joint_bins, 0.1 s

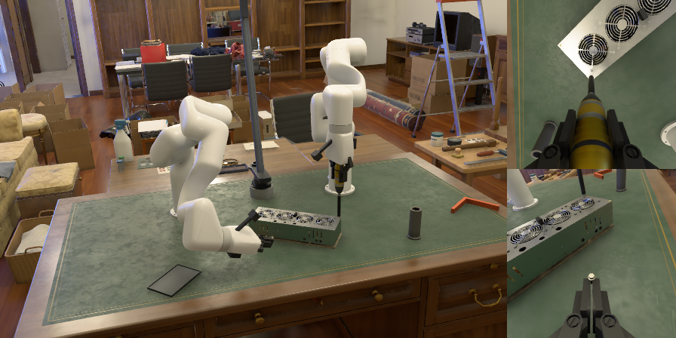R joints -148 -47 141 107 83 101 -143, 515 -119 72, -26 90 -36, 96 21 -17, 2. L joints 9 -13 13 129 4 64 -56, 431 168 237, 0 -1 -100, -97 -24 1, 32. Camera 1867 -446 856, -91 20 -36, 24 97 -5

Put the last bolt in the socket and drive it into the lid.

129 127 130 128 131 129 117 0 128 128 128 128 128 128 128 0
